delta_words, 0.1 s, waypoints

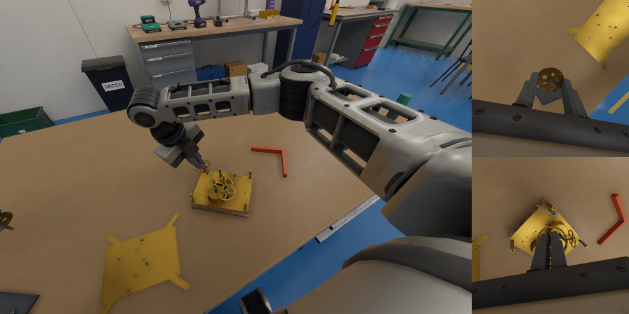R -106 368 345, 30 94 18, 57 -33 75, 4. L -429 295 139, 5 100 7, 72 1 -69, 37. Base. Head -25 45. Camera 491, 0 71 71, 100 0 0

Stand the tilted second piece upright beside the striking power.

R right 3 tipaway 2 cw 4 tipleft 1 close 4 L left 1 tipaway 0 close 10 B500500500 E501500
